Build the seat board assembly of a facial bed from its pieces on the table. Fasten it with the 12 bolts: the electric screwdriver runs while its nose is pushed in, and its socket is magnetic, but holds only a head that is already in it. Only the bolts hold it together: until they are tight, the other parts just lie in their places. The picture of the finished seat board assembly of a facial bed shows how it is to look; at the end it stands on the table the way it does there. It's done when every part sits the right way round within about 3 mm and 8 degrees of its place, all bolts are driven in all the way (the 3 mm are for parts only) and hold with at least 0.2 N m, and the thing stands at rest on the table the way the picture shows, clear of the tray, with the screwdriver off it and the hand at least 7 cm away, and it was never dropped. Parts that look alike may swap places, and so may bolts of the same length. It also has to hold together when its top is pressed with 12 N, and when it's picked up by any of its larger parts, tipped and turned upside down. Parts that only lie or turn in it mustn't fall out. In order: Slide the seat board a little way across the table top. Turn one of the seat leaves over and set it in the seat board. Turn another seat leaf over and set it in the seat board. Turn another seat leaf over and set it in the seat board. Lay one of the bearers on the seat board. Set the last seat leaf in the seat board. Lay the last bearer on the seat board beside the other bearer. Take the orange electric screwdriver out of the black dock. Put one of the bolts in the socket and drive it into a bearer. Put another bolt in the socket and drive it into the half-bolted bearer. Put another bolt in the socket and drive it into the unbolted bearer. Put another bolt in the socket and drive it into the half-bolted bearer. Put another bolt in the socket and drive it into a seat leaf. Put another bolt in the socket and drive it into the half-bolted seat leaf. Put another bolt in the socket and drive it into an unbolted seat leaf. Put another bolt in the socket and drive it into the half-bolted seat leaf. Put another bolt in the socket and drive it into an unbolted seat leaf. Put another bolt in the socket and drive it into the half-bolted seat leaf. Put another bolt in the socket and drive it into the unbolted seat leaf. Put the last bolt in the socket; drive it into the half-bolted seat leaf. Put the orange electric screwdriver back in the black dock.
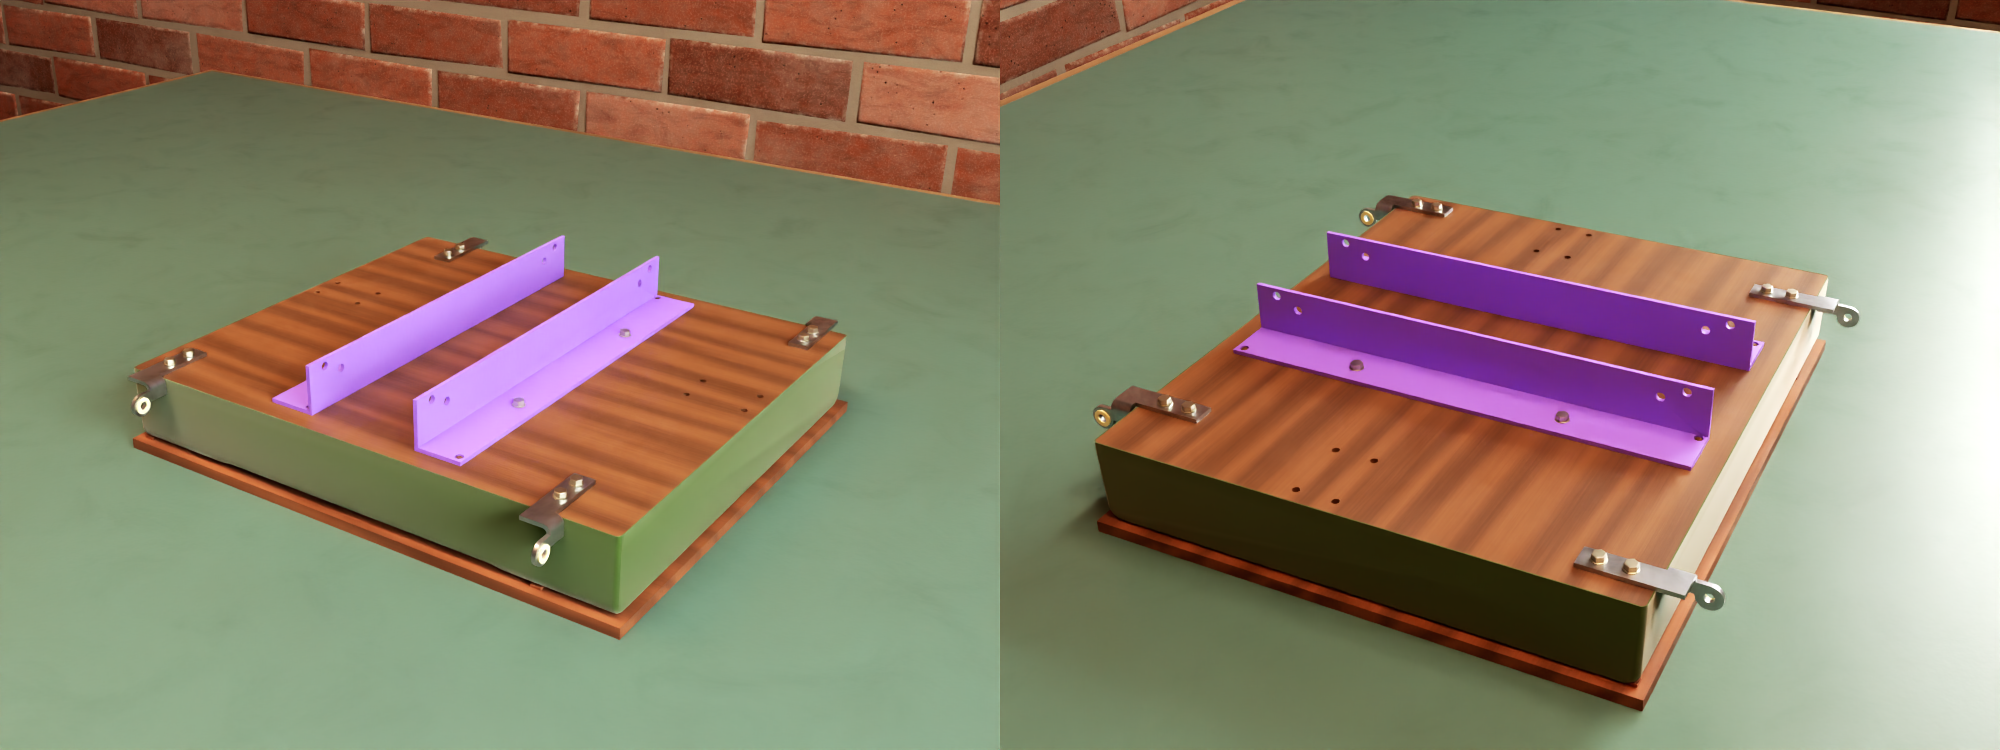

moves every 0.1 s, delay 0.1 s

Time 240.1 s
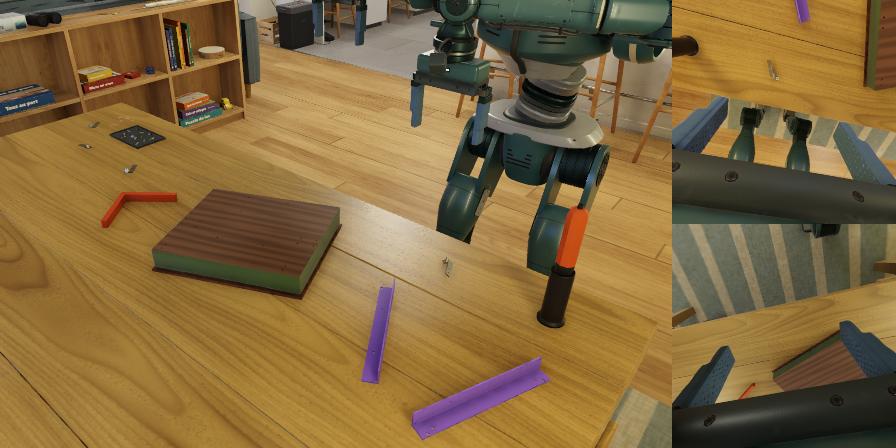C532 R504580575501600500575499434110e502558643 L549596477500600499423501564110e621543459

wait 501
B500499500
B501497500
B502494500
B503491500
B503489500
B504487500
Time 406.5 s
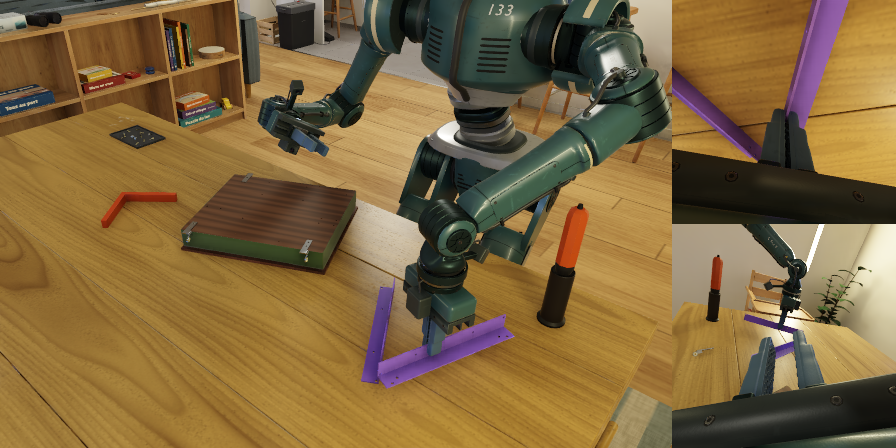C532 R491614503549499413424451458020e507633610 L536655410500600501547501412002e601567433

B491463500
B491463500
B491463499
B491464499
B491465500
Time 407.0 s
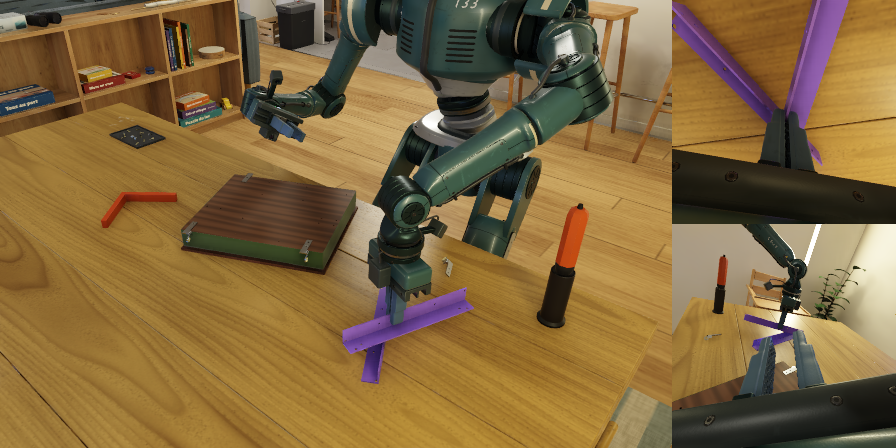C532 R479614521549499413424451458020e495633628 L523655427500600501546501411002e588567449

B492467500
B492469499
B493472499
B494476500
B495480500
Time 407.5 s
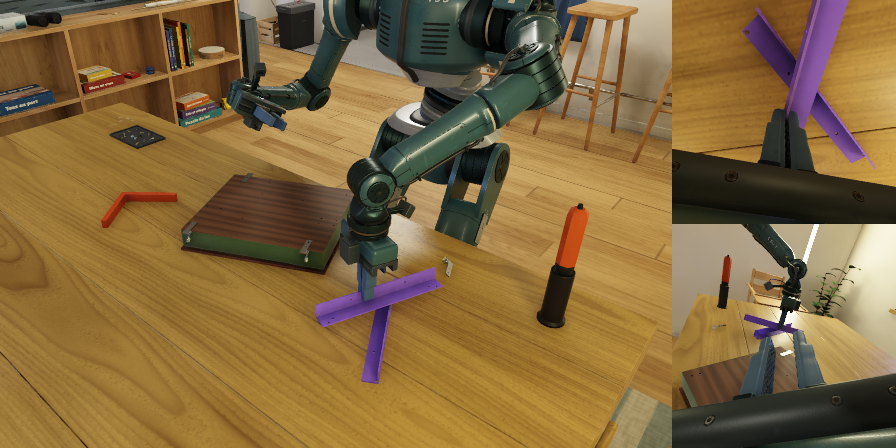C532 R468614535549499413424451458020e485633643 L513655441501600501546501411002e577567464

B496484500
B497488500
B498492500
hold
hold
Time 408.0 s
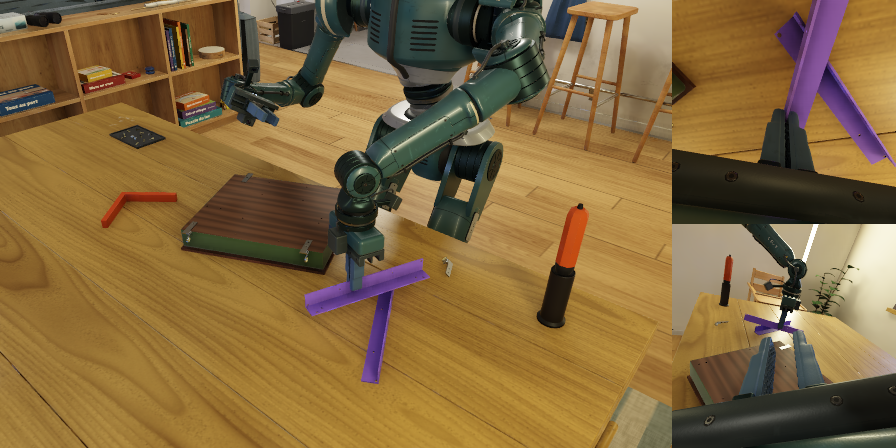C532 R464614541549499413424451458020e480633649 L509655447501600501546501411002e573567471

hold
hold
hold
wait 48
L500499501
R501500498504499497500 L499497506500505501500
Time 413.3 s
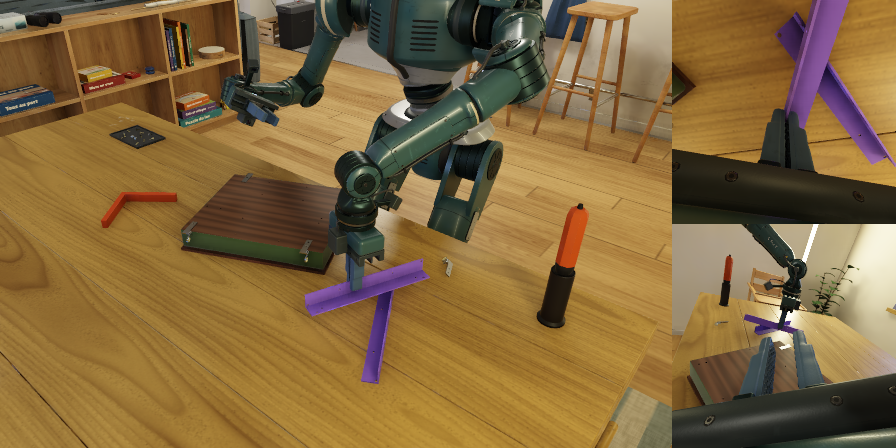C532 R464614541549499413424451458020e480633650 L509655447500600501546501411002e572567471

R503500495509498494503 L497494512501511503500
R506500490516496490500 L495490522501520507500
R509500487523495485497 L494487531501529510500
R510500486528495483500 L493484536501534511500
R510501486530497483500 L493483537500535512500
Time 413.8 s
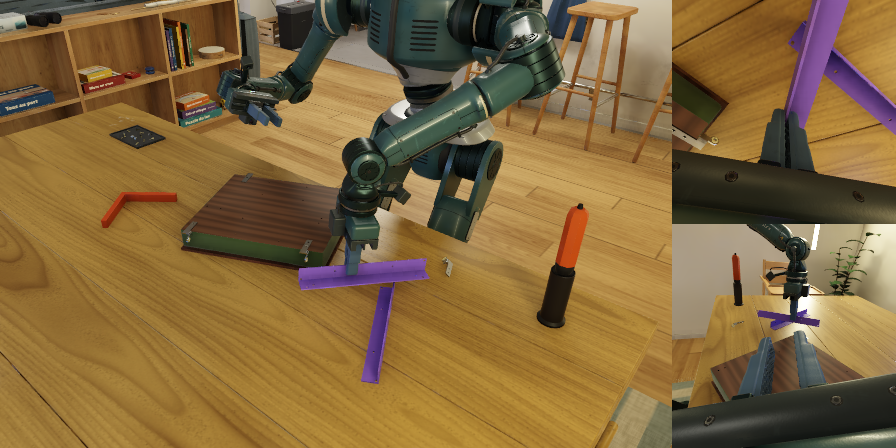C532 R467614537554511417421475445018e470628648 L507651456491600503518505402002e579564470

R510501485532499483500 L492482539498536513500
R510501484532500484500e470485470 L492481540496536514500
R510500485533501486500 L491481540495535514500e515495499
R510499485534503487503e478486463 L492481540494535515500
R509499485534505488500 L492482540492534516500e512497500
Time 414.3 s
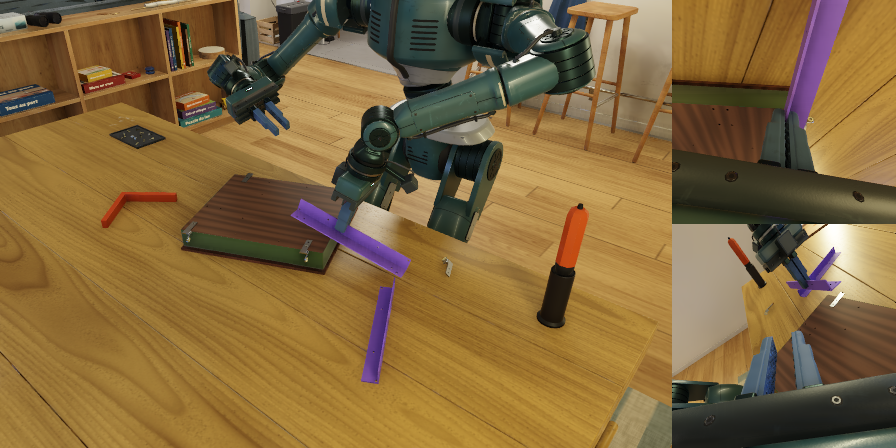C532 R473615528564538433423534445018e452618635 L503642478471595510452495413002e590562469

R509501486534506489494e483489461 L493484539490533516500
R509498486533508491500 L492481540488533517500e506496500
R510500486534509493500e489488458 L494484541487532516500
R509497487532509495500 L493480540486531517500e502495500
R508500489531510496500e495488461 L494482539486530518500
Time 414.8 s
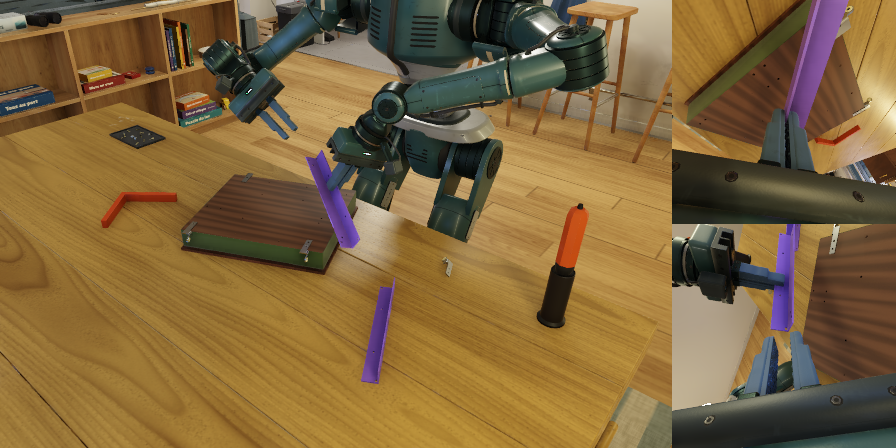C532 R478615521567560457430570490015e444610613 L499632499451586517417460462002e595561469

R506497491524508498500 L492479538485528519500e498495500
R505500494516506499500 L494483537484525517500
R502499496507503500500 L494485529487519513500
R500501499502501500500 L496491519492513509500
L498495508496507505500
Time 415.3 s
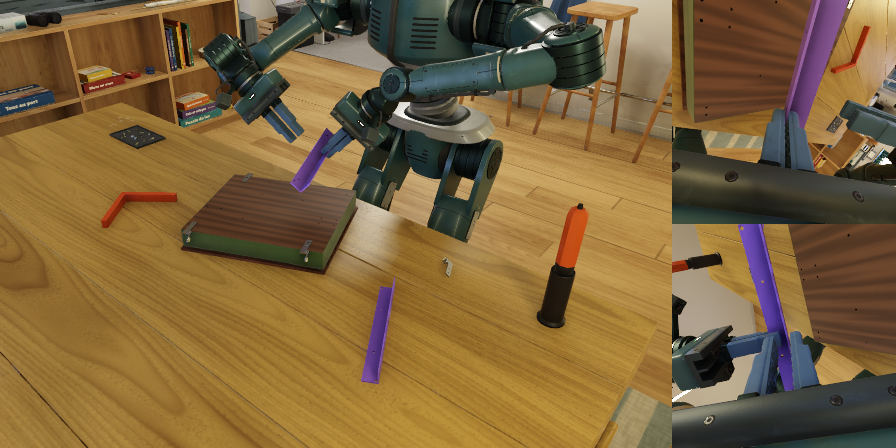C532 R481615517566571475434570526015e443604599 L496623519436573522429432517002e593560469

R500499500 L500498503
hold
hold
hold
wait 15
R502502500
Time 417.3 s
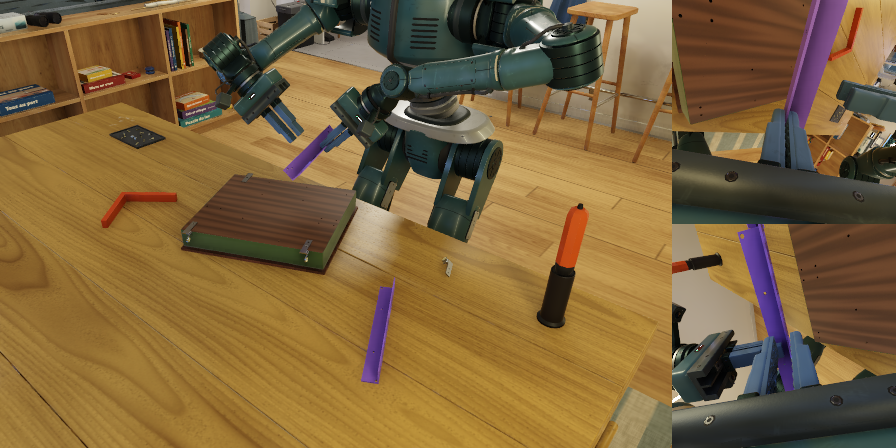C532 R481615517566571474434571526015e443604599 L496622521434571524433430524002e592561469

R505506499
R509510497501500500500
R512513496
R513513496
R512512497
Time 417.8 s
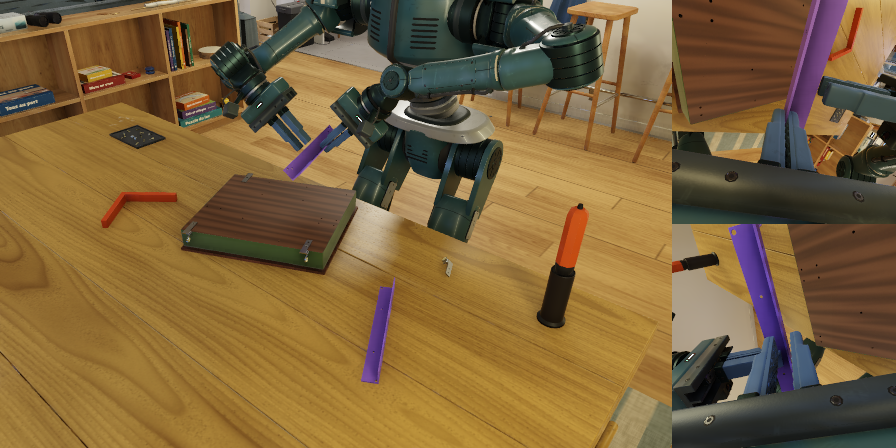C532 R485619516566571475434570526015e444606599 L496622521434571524433430524002e592561469

R508509498
R504505499
R502502499
hold
hold
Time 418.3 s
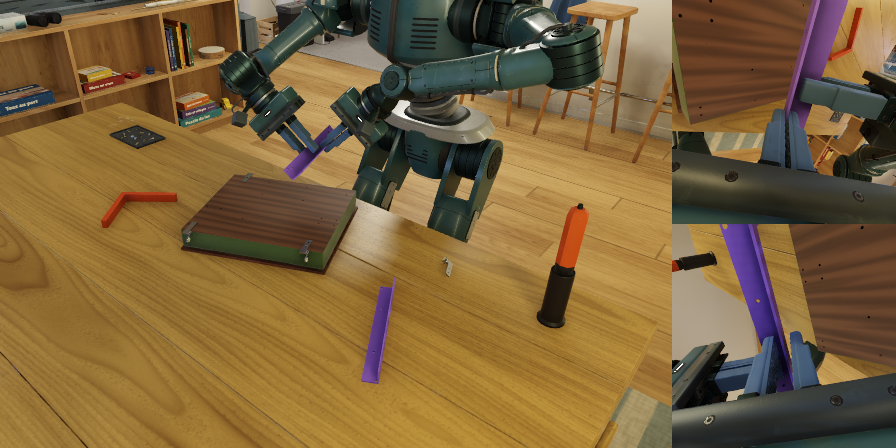C532 R488623515566571475434570526015e446608598 L496622521434571524433430524002e592561469

R500500500500500500485
hold
hold
hold
hold
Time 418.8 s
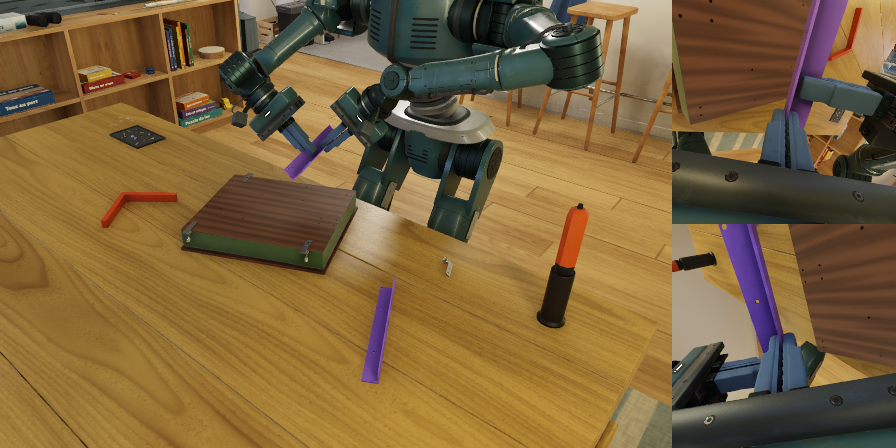C532 R488623515566571475434570526002e446608598 L496622521434571524433430524002e592561469

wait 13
L500500500500500500515
L500500500500500500507
L500500500500500500510
hold
hold
